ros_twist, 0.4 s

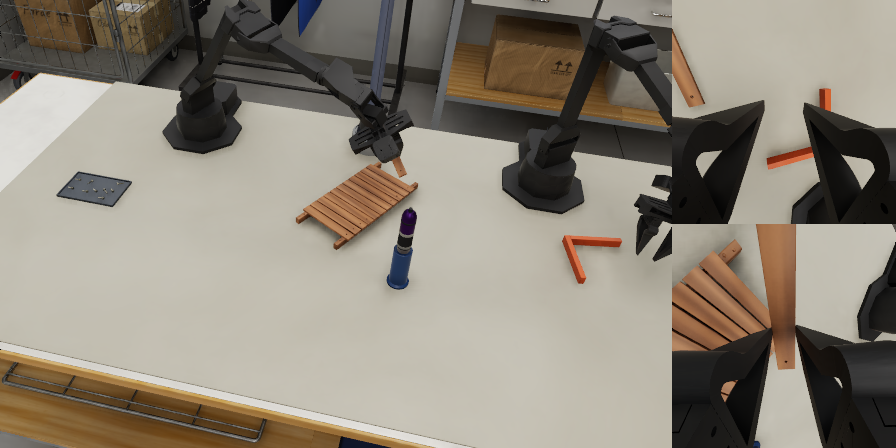R 174 82 105, -29 41 -87, -32 81 49, 19. L 368 633 108, 22 -22 -95, -1 -98 22, 36. Camera 1261 138 887, -72 -12 -69, -21 98 4

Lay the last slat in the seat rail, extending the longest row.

right_twist: {linear: {x: -0.025, y: 0.019, z: -0.025}, angular: {x: -0.14, y: -0.47, z: 0.46}}
right_gripper: {position: 0.015}
left_twist: {linear: {x: 0.056, y: 0.183, z: -0.064}, angular: {x: 0.28, y: 0.37, z: 0.38}}
left_gripper: {position: 0.035}
